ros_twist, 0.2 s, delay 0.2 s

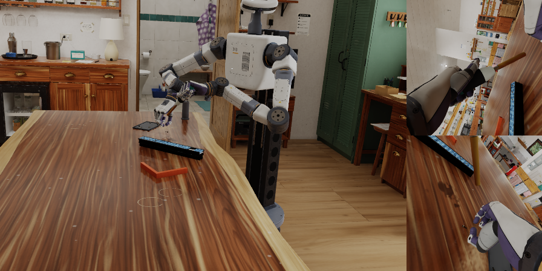R 489 -155 26, 3 1 -100, 98 19 3, 3, tips 18 34 107, 18 60 108, 7 43 74, -10 41 66, -22 39 59. L 544 34 198, 82 20 -54, -52 66 -54, 0, tips 66 -95 78, 21 -32 81, 6 -27 66, -11 -25 59, -27 -27 54. Base. Camera 1687 1488 574, -64 -72 -28, -76 65 5

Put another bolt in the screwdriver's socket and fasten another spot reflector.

right_twist: {linear: {x: -0.003, y: -0.003, z: -0.011}, angular: {x: 0.00, y: 0.00, z: 0.00}}
right_gripper: {position: 0.002}
right_thumb: {thumb_x: 0.000, thumb_y: 0.000, thumb_z: 0.000}
right_index: {index_x: 0.000, index_y: 0.000, index_z: 0.000}
right_middle: {middle_x: 0.000, middle_y: 0.000, middle_z: 0.000}
right_ring: {ring_x: 0.000, ring_y: 0.000, ring_z: 0.000}
right_little: {little_x: 0.000, little_y: 0.000, little_z: 0.000}
left_twist: {linear: {x: 0.017, y: 0.013, z: 0.002}, angular: {x: 0.00, y: 0.00, z: 0.00}}
left_gripper: {position: 0.000}
left_thumb: {thumb_x: 0.000, thumb_y: 0.000, thumb_z: 0.000}
left_index: {index_x: 0.000, index_y: 0.000, index_z: 0.000}
left_middle: {middle_x: 0.000, middle_y: 0.000, middle_z: 0.000}
left_ring: {ring_x: 0.000, ring_y: 0.000, ring_z: 0.000}
left_little: {little_x: 0.000, little_y: 0.000, little_z: 0.000}
cmd_vel: {linear: {x: 0.000, y: 0.000}, angular: {z: 0.00}}
